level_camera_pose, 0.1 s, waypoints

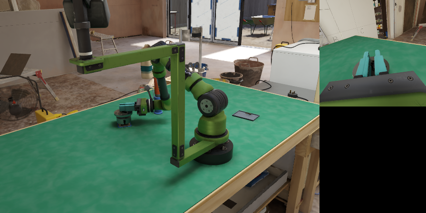R -198 508 1298, -100 3 -3, -3 -1 100, 15. Camera 596, -1 37 93, 100 3 0
R451627574400503497497499600015

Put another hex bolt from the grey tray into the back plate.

R451627574400504497497499600019
